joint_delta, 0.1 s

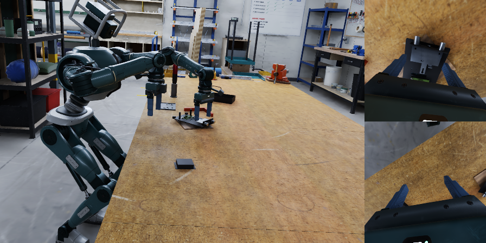R joints 95 56 -77 104 -83 105 -131, 440 -270 142, 0 0 -100, 0 100 0, 92. L joints 105 -1 -124 46 -55 77 14, 595 34 54, 1 -1 -100, -41 -91 0, 92. Torso joints 231. Base. Camera 853 -1529 511, -22 93 -30, 97 24 6

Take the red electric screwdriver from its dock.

L519500510495506524498500 B500500500
